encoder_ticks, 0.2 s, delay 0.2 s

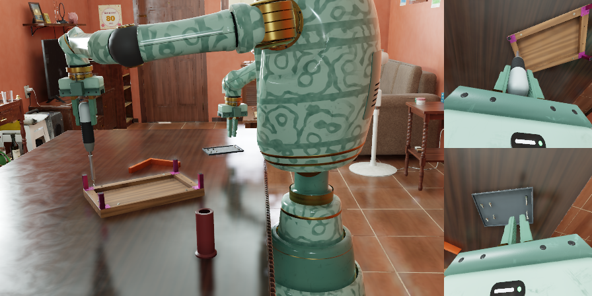R joints 57 72 -82 98 91 -71 -87, 402 -424 68, 5 2 -100, -69 -72 -5, 9. L joints 87 29 -81 64 118 -110 -2, 592 227 241, -1 -3 -100, -95 -32 1, 32. Torso joints 369. Base. Camera -227 1250 483, 36 -90 -26, -93 -37 -3
2694,2862,1113,3163,3087,1245,1059,9,3033,2383,1131,2778,3388,798,2025,32,369,0,0,2048

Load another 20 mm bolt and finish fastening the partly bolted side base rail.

2683,2839,1112,3071,3128,1238,1053,10,3016,2379,1135,2768,3358,820,1995,22,369,0,0,2048
